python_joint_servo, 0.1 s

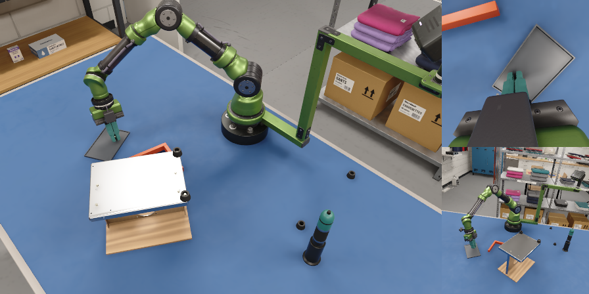R joints 53 45 16 90 -16 63 -135, 366 -272 18, 5 23 -97, 97 -24 -1, 6. Camera 737 625 913, -49 -49 -72, -72 70 1
arm.servo_j([0.928, 0.778, 0.272, 1.563, -0.271, 1.096, -2.360])
arm.gripper.move(0.006)

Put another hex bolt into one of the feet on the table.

arm.gripper.move(0.000)
